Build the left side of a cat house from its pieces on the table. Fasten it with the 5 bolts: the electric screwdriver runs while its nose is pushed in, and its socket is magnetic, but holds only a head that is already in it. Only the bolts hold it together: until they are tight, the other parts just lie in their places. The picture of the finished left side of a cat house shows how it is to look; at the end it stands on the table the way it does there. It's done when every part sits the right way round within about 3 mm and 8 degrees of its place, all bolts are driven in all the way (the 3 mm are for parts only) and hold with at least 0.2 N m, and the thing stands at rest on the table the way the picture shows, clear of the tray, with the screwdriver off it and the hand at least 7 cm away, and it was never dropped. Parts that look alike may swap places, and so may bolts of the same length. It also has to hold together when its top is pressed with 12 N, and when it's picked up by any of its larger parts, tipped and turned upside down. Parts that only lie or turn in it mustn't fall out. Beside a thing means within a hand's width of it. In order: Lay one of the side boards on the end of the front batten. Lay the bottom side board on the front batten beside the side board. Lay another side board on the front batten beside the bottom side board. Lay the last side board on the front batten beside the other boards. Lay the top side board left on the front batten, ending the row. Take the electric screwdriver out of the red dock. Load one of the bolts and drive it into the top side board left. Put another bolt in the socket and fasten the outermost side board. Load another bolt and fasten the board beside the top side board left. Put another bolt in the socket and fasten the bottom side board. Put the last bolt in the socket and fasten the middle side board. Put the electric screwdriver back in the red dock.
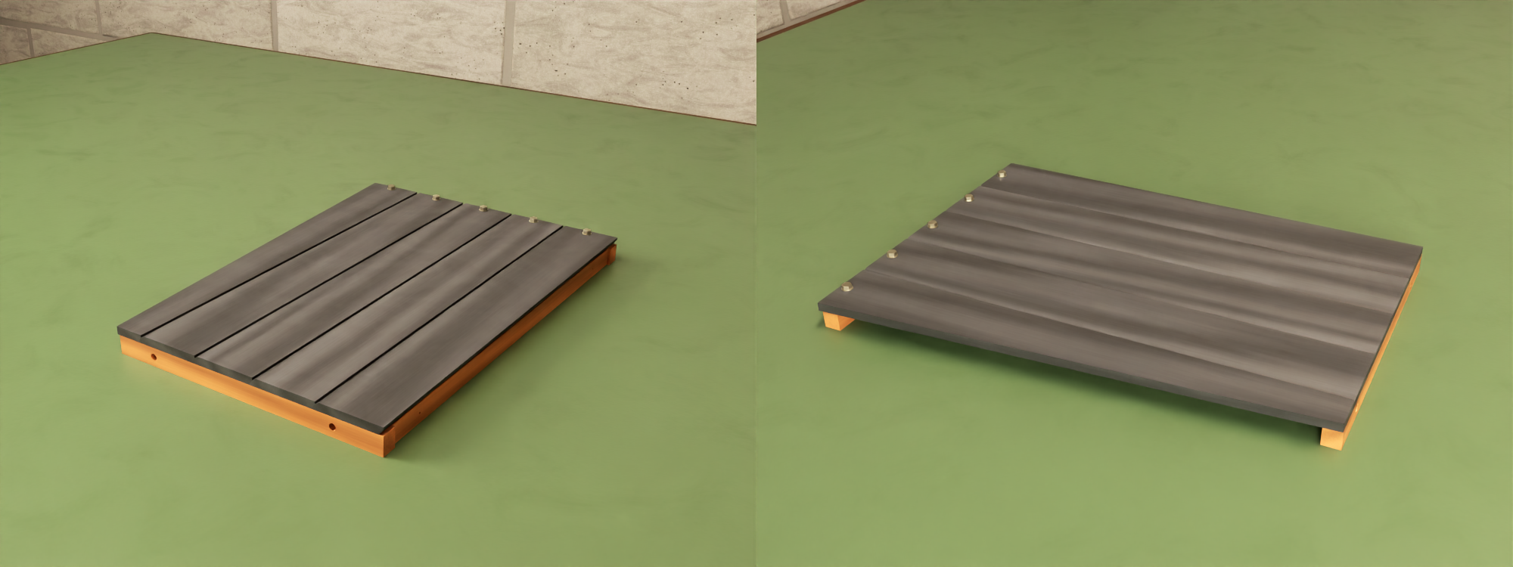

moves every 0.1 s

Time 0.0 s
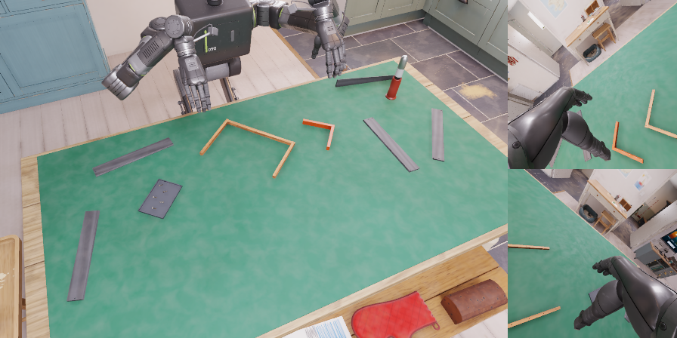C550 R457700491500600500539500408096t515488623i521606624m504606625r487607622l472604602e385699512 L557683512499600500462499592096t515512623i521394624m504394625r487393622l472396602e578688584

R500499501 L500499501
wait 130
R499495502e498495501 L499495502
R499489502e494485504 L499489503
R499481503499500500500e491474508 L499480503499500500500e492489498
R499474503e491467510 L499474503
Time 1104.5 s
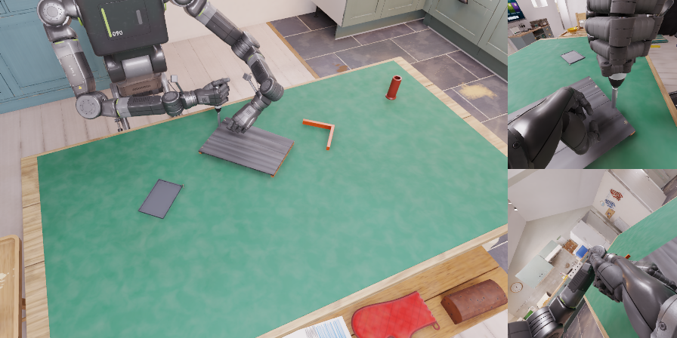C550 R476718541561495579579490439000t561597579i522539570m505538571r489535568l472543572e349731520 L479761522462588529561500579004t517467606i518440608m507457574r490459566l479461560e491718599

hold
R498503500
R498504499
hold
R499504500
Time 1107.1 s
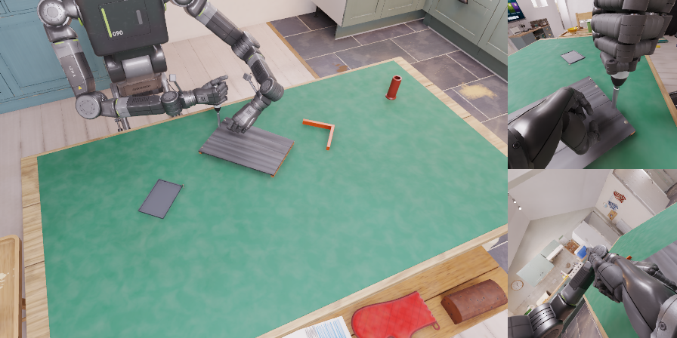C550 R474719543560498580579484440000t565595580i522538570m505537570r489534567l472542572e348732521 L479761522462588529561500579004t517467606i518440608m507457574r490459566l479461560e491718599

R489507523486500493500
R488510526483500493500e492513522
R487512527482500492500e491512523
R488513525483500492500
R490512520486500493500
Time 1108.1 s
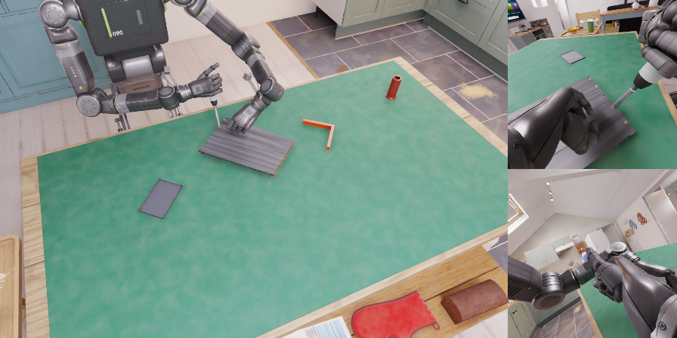C550 R467724559561515577574455450000t565595580i522538570m505537570r489534567l472542572e342739534 L479761522462588529561500579004t517467606i518440608m507457574r490459566l479461560e491718599

R497493503
R498495502
hold
R499498500
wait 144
R499497499 L499498500
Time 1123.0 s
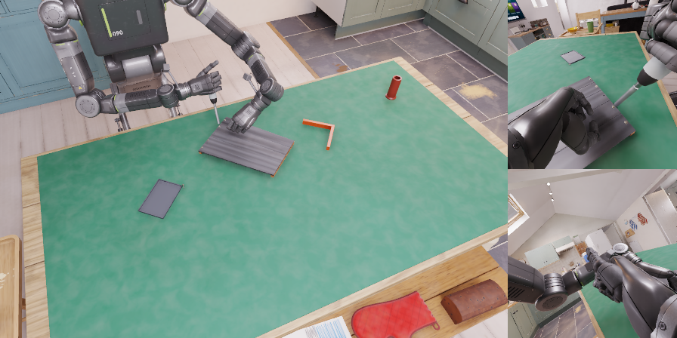C550 R467723560561515577574455450000t565595580i522538570m505537570r489534567l472542572e342739532 L479761522462588529561500579004t517467606i518440608m507457574r490459566l479461560e491718599

R498491497501500501500 L498495500
R497483492503500502500e500489474 L498489501499500499500
R496474482505500503500e500481459 L499480501498498499500
R495470471506500503500e499474452 L502469498496495498500
R493472461507501503500e495473454 L506457494494491498500
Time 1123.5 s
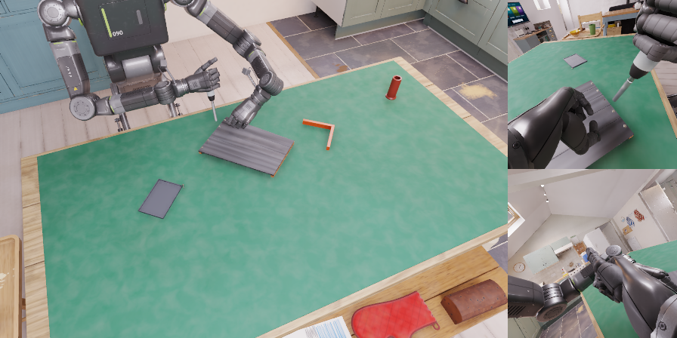C550 R466714553561512578575461447000t565595580i522538570m505537570r489534567l472542572e341732518 L479754521463589525559502581004t517467606i518440608m507457574r490459566l479461560e493716602

R491476454507500504500 L509450488492488497500
R490477451507500504500 L514449481490485497500
R490477449506500504500 L518452474489485496500
R490479450507500503500e490483479 L521458470489485496500
R491481451507500503500 L522463468490485497500
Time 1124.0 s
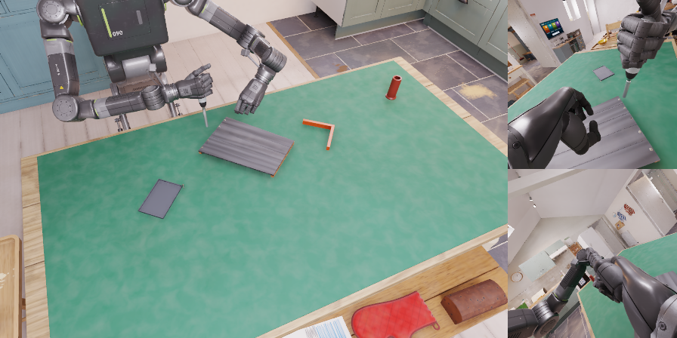C550 R461703529561505579577473443000t565595580i522538570m505537570r489534567l472542572e336722504 L487731510465594501539513591004t517467606i518440608m507457574r490459566l479461560e497711602

R491480451507501504500 L524463467489485497500
R491480451506501504500 L524464468490486496500
R491481451507500504500 L523464470490487496500
R491482451507500503500 L520468473491489497500
R492482454506500503500 L514476480493491498500
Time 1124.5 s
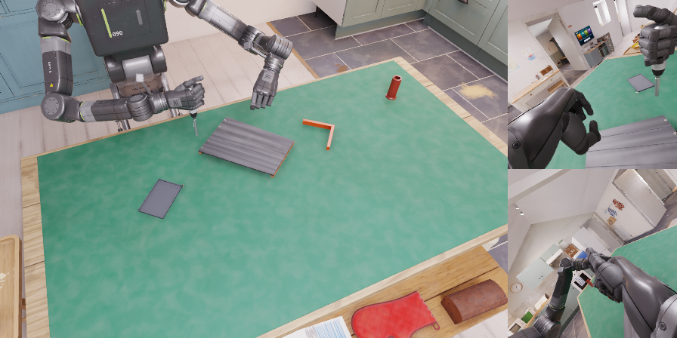C550 R457693504561498579578485440000t565595580i522538570m505537570r489534567l472542572e333715496 L500713493472594478518528594004t517467606i518440608m507457574r490459566l479461560e499707594

R493483461505500503500e500482487 L509485488496494498500
R495487471504500503500 L503492495
R497493482502500502500
R499497492501501501500 L498499501
R499498498
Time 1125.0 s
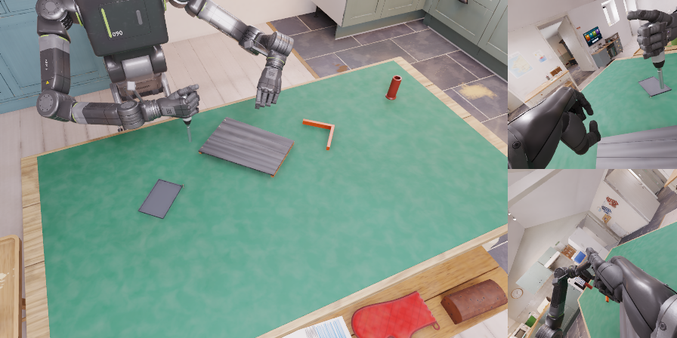C550 R456689490561495579579492439000t565595580i522538570m505537570r489534567l472542572e334709492 L503709489475593473513531594004t517467606i518440608m507457574r490459566l479461560e499706592

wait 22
R499498501
hold
R498499501499499500500
R498499502
R498499504
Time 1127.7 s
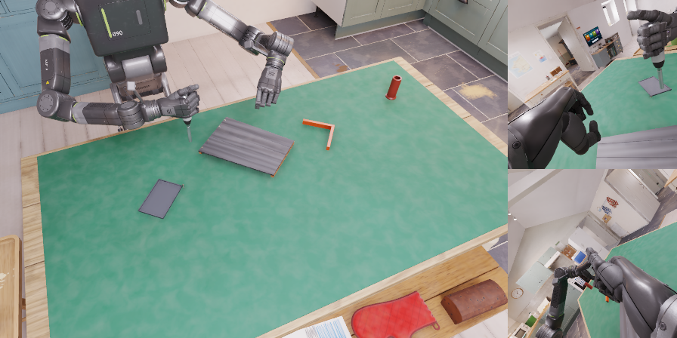C550 R456689491561495579579492439000t565595580i522538570m505537570r489534567l472542572e334709493 L503709489475593473513531594004t517467606i518440608m507457574r490459566l479461560e499706592

R499499507499500500500
R499500509498500499500 L499498501
R499501511 L499499502
R500504514498500499500 L497502503501501501500
R501506518497500499500 L495504504
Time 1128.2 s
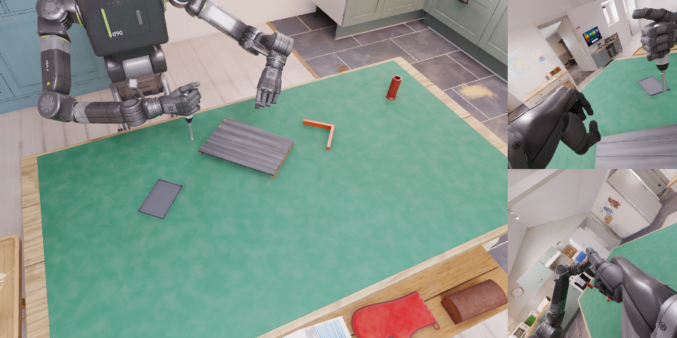C550 R456690496561496579579490439000t565595580i522538570m505537570r489534567l472542572e333711494 L502710490474593474514530594004t517467606i518440608m507457574r490459566l479461560e499706592

R501507521496500498500 L494504505501503501500
R502506522496500498500 L493505507502504500500
R502506523497500499500 L491508510503504500500
R502507525496500499500 L489512513504504501500
R502507526495500499500 L488515515505505501500
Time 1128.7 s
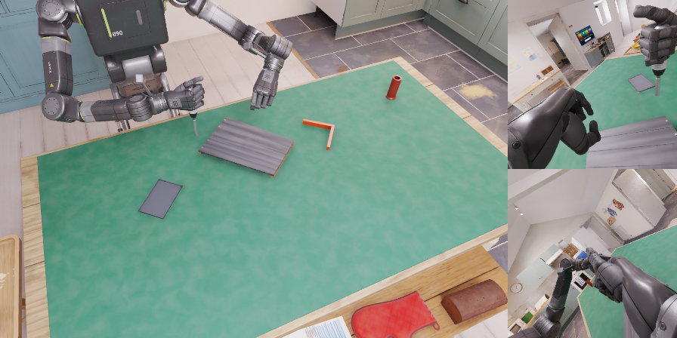C550 R458695507561500579578484440000t565595580i522538570m505537570r489534567l472542572e333715497 L499715495471594480520526595004t517467606i518440608m507457574r490459566l479461560e499708595

R502503521496500498500 L490511512504505501500
hold
hold
hold
hold
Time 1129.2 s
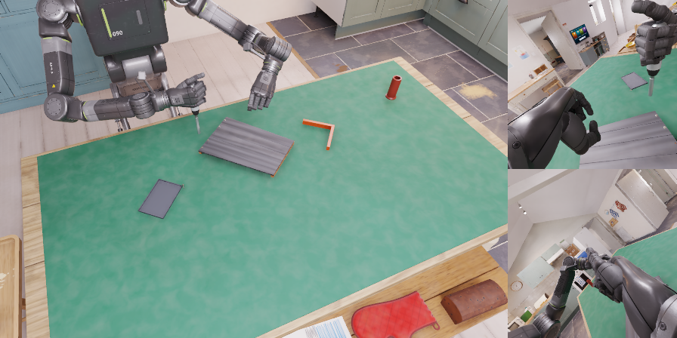C550 R458695511561500579578481440000t565595580i522538570m505537570r489534567l472542572e334717499 L497718497470594484523523595004t517467606i518440608m507457574r490459566l479461560e499708596

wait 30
R499498501
R499499502
R498499500 L499498500
R498499499
hold
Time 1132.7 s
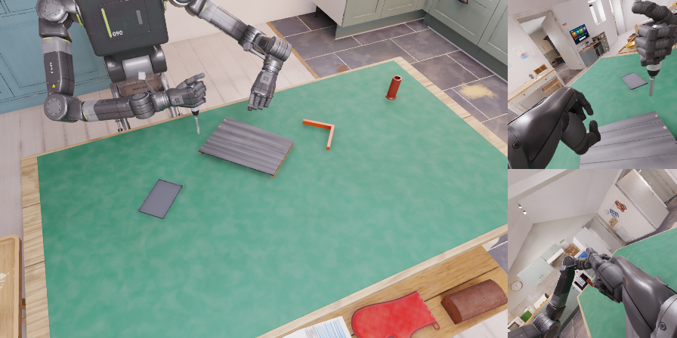C550 R458696511561500579578482440000t565595580i522538570m505537570r489534567l472542572e334717499 L497717497470594484523523595004t517467606i518440608m507457574r490459566l479461560e499708596

hold
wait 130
R497498500 L498499500500499499500
R493498496500502501500 L492501496500497499500
R486497490500504501500 L484505491501496500500t500499500
R474497481500506500500 L472510485502493500500
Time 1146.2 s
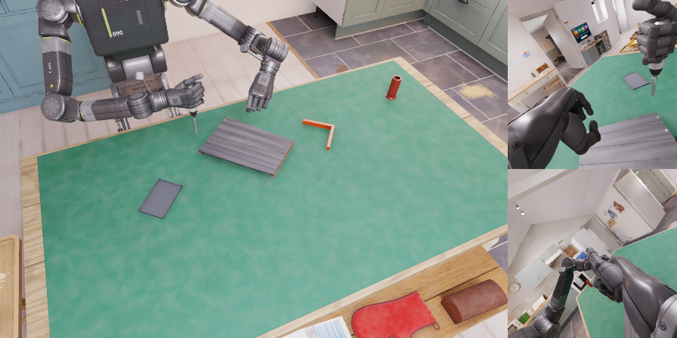C550 R456695509563500578577482438000t565595580i522538570m505537570r489534567l472542572e331717498 L495719495471594483520523595003t517467606i518440608m507457574r490459566l479461560e498709596

R463496474501508500500 L463514479503490499500i500501500
R457496469501509500500 L456517476504488499500
R456495468501510500500 L454517476504488499500
R457495466501510500500e458495504 L453517477503488500500t500498499i500503499r500500499l500500499
R457495466501510500500 L454517478503487499500t501495498i501505498m500500497r500500497l500500498
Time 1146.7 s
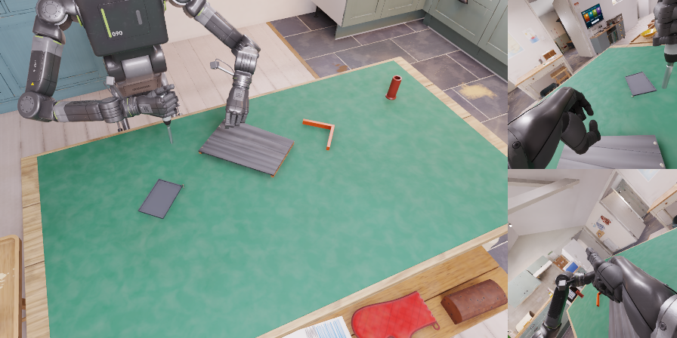C550 R437694493575499567566484426000t565595580i522538570m505537570r489534567l472542572e310716499 L474727484475596485501516599002t517465606i518441608m507457574r490459566l479461559e491716588

R457498465501510500500 L454517478504487499500t501492496i501507496l500500497
R457500465501510500500e465498513 L453516477504488499500t501495498i501505498m500500497r500500497l501500497
R457499465502510500500 L452515478504488499500t500497499m500500497r500500497
R457496465502510500500 L453515479504487499500t499504503i499496503m500500503r500500503l500500503
R457497466501510500500 L455517479504487499500m500500502r500501503
